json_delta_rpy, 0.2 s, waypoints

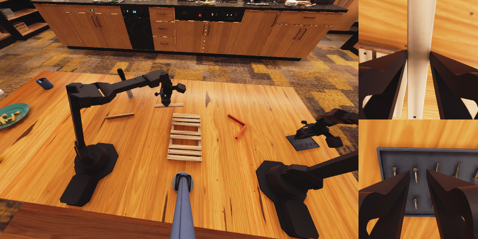R 314 -653 27, 1 0 -100, 35 -94 0, 17. L 417 141 111, 0 0 -100, 99 17 0, 22. Camera -87 8 659, 58 6 -81, 11 -99 0

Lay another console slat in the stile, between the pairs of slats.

{"right": {"position": {"x": 0.0, "y": 0.0, "z": -0.1}}, "left": {"position": {"x": -27.2, "y": -35.2, "z": 0.1}, "rotation": {"roll": 0.1, "pitch": 0.1, "yaw": -1.9}, "grip": 0.31}}
